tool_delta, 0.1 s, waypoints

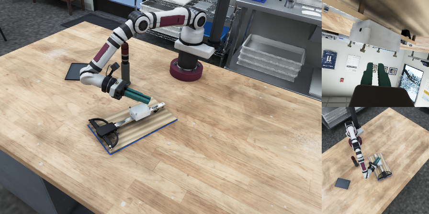R -8 588 713, 94 20 -26, 23 14 96, 10. Camera 1448, 5 66 75, 100 -8 0

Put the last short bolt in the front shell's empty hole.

R499495485506502510501
